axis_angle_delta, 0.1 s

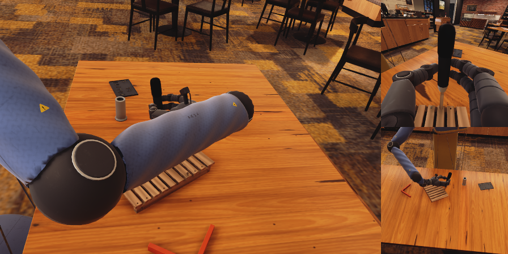R 660 -205 173, -19 94 -28, 98 20 0, 23, tips 0 -24 176, 15 22 177, -15 21 178. Base. Camera 274 -962 708, 46 67 -58, 86 -50 10

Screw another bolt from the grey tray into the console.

position: -0.2 1.3 -0.3; rotation: -0.98 -0.21 0.00 6.0; gripper: 0.8; thumb: 0.0 2.1 -0.8; index: 0.0 -1.5 -0.6; middle: 0.0 -1.8 -0.7
